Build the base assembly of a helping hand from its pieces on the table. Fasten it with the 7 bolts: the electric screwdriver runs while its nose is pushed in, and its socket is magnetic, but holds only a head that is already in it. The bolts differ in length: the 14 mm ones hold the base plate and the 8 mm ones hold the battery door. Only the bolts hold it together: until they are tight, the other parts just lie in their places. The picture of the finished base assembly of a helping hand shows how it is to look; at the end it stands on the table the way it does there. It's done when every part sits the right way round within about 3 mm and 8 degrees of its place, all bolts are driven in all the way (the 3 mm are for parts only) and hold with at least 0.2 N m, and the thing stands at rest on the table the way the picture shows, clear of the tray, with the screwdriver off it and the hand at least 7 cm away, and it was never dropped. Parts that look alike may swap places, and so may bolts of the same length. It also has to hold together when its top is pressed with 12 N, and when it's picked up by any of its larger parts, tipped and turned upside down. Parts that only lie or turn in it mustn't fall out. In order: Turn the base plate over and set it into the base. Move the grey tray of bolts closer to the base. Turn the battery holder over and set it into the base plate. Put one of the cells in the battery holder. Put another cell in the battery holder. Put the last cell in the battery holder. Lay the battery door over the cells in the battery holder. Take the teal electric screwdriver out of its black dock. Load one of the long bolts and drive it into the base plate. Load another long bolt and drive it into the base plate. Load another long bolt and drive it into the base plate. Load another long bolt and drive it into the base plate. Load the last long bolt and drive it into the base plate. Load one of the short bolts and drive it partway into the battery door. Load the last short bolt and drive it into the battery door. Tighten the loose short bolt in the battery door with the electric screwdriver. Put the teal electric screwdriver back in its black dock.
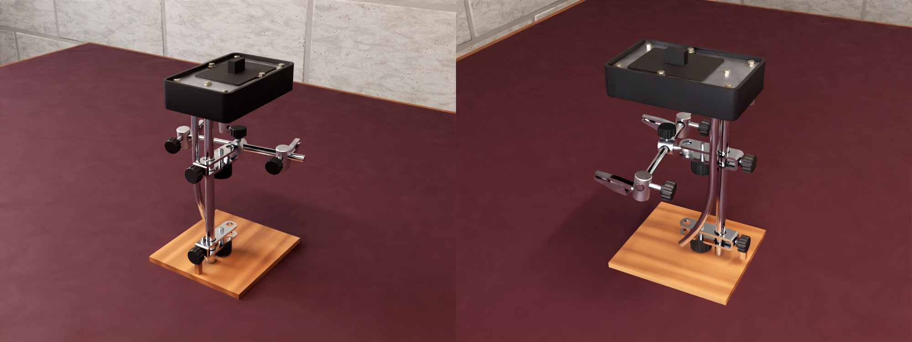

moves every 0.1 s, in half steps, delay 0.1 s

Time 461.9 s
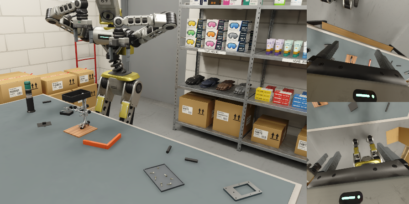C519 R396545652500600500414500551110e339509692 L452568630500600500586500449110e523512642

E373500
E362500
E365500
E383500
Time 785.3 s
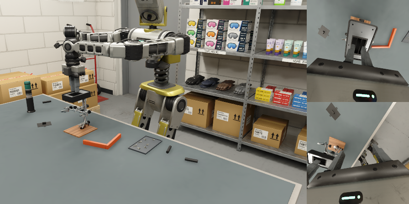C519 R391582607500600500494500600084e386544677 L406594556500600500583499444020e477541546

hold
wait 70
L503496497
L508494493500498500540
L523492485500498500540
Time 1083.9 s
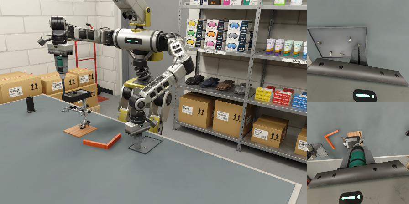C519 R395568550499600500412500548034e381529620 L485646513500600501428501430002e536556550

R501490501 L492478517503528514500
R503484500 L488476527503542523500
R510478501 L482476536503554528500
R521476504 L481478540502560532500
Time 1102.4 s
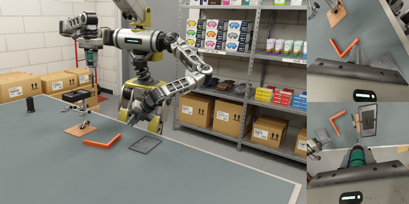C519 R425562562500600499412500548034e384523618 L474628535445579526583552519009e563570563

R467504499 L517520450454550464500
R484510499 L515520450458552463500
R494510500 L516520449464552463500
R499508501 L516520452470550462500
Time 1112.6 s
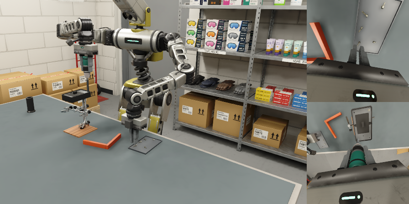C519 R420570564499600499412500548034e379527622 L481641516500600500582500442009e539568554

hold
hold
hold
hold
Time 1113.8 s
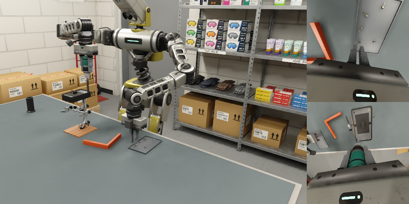C519 R420570564499600499412500548034e379528622 L481641516500600500582500442009e539568554

hold
hold
hold
hold
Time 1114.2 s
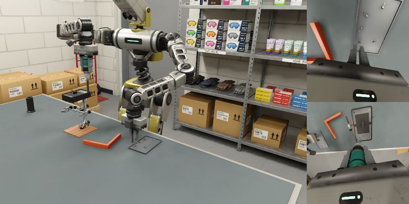C519 R420571564499600499412500548034e379528622 L481641516500600500582500442009e539568554

hold
hold
hold
R499512501
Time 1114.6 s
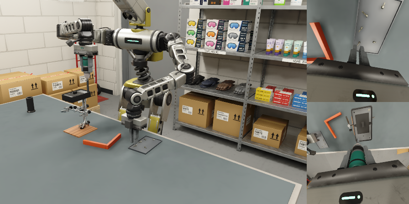C519 R420571564499600499412500548034e379528622 L481641516500600500582500442009e539568554

hold
hold
hold
hold
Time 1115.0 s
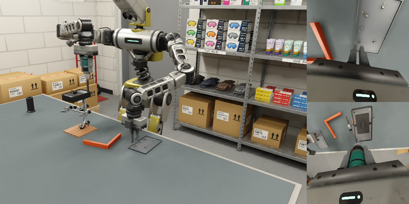C519 R420571564499600499412500547034e379528622 L481641516500600500582500442009e539568554

hold
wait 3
Re503550489
hold
hold
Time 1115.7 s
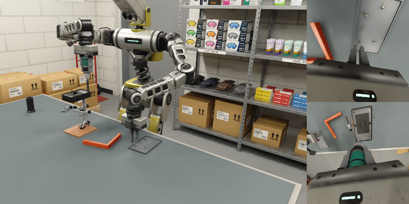C519 R420571564499600499412500548034e379531621 L481641516500600500582500442009e539568554

hold
hold
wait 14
R499508501
R499504501e500490503
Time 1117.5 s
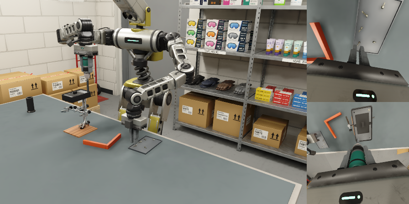C519 R420571564499600499412500548034e379534621 L481641516500600500582500442009e539568554

R499498501
R500494500e501482501
R500492500
R500490500
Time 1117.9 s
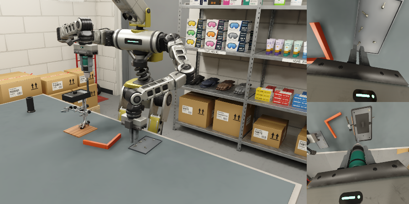C519 R420570564499600499412500548034e379531621 L481641515500600500582500442009e539568554

R499488501
hold
hold
hold
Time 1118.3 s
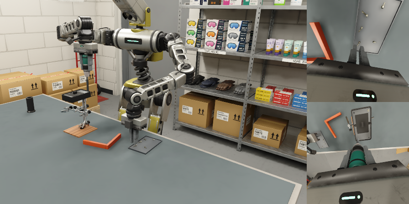C519 R420568564499600499412499548034e379530621 L481641516500600500582500442009e539568554

hold
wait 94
L500500500500500500513
L500500500500492500500
L500500500500478500500
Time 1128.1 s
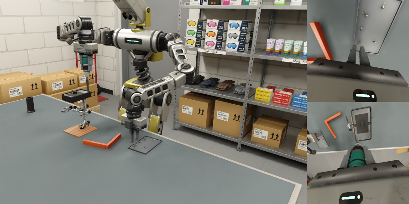C519 R420569564499600499412499548034e379530621 L481641516500600500582500442022e539568554

L501502501500462500500
L501502501500448500500
L503502503500440500500
L503502503500436500500
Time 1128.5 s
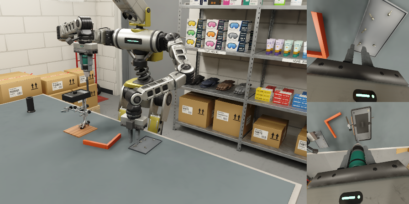C519 R420569564499600499412499548034e379530621 L481642516500600500594500465022e539569554

L501502501500436500500
L503502500500436500500
L501502501500436500500
L503502503500436500500
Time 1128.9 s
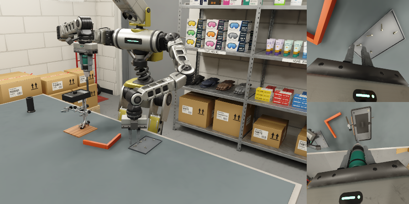C519 R420569564499600499412499548034e379530621 L481642516500600500599500511022e540570555

L501500501500436500500
L503502500500436500500
L501502501500436500500
L501502501500438500500
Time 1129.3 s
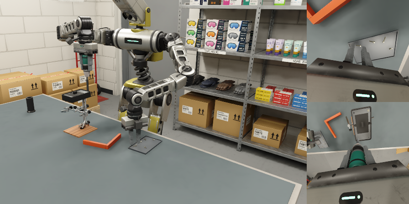C519 R420569564499600499412499548034e379530621 L482642516500600500583500555022e540571555

L501502501500446500500
L501502501500456500500
L501500501500472500500
L500500500
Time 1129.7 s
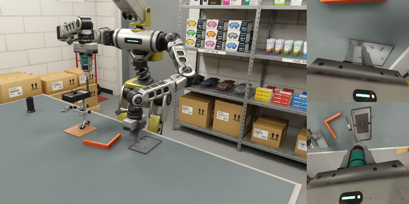C519 R420569564499600499412499548034e379530621 L482643516500600500555500583022e540572556

hold
hold
hold
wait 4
L500502500
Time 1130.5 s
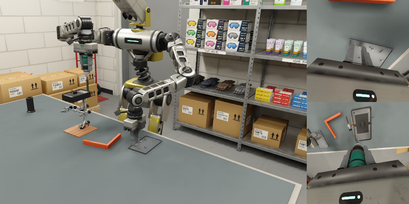C519 R420569564499600499412499548034e379530621 L482643516500600500551500586022e540572556

L500504500
L501508501
L501508501
L500508500
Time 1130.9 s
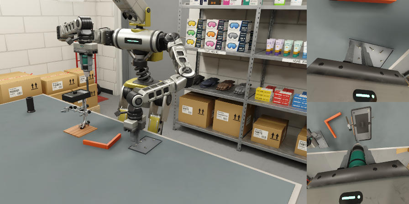C519 R420569564499600499412499548034e379530621 L482644516500600500551500586022e540573556

L500508500
L500510500
L500510500
L500508500
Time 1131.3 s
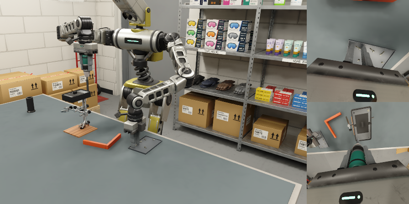C519 R420569564499600499412499548034e379530621 L482646516500600500551500586022e540573556

L500506500
L500500500
hold
hold
hold
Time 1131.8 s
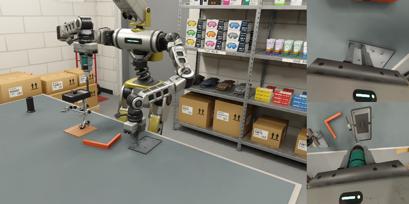C519 R420569564499600499412499548034e379530621 L482646516500600500551500586022e539574556

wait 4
L501500499500500500497
hold
hold
L500500500500500500508
hold
hold
L500500500500500500497
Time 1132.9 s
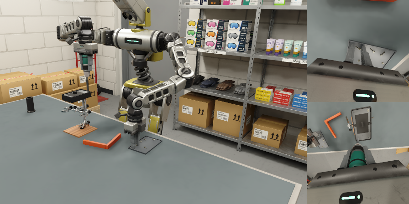C519 R420569564499600499412499548034e379530621 L482646516500600500551500586020e540574556

hold
L500500500500500500497
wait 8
L501496501
L501492501500498500500
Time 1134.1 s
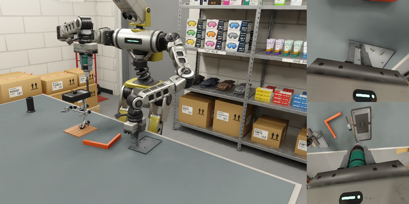C519 R420569564499600499412499548034e379530621 L482646516500600500551500586017e539574556

L500488500500492500500
L500490500500484500500
L501494499500470500500
L504498498500456500500
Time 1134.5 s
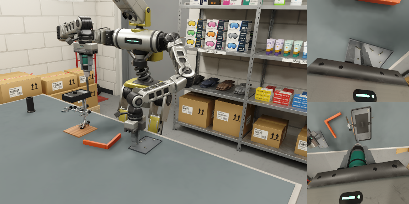C519 R420569564499600499412499548034e379530621 L482644516500600500544500590017e540573556

L504500498500448500500
L506500500500446500500
L507500498500448500500
L507500498500450500500
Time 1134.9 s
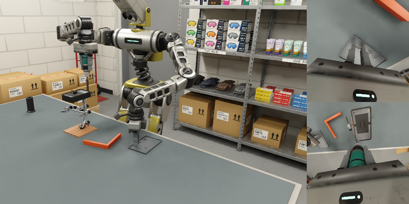C519 R420569564499600499412499548034e379530621 L483644516500600500507500600017e541574557

L504502498500454500500
L504502498500462500500
L501506499500478500500
L500508500
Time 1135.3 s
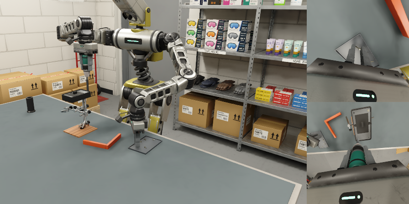C519 R420569564499600499412499548034e379530621 L484644516500600500477500597017e541575557

L499508501
L500506500
L500504500
hold
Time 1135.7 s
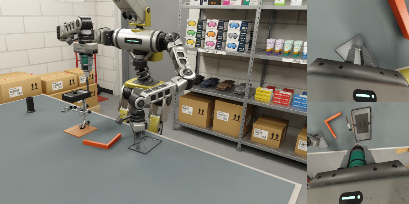C519 R420569564499600499412499548034e379530621 L484646516500600500476500597017e541575557

hold
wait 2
L500500500500500500505
hold
hold
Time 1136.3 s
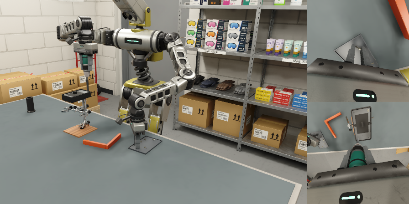C519 R420569564499600499412499548034e379530621 L484646516500600500476500597022e541575558

L500496500
L500492500500500500497
L501488499500508500500
L500488500500516500497
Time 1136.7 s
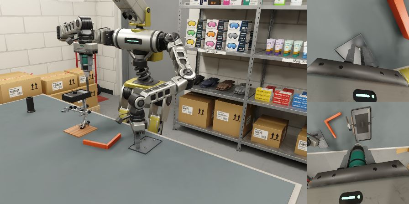C519 R420569564499600499412499548034e379530621 L484645516500600500476500597019e541575557

L499488499500530500500
L500490497500544500497
L500492497500554500500
L499496499500560500500
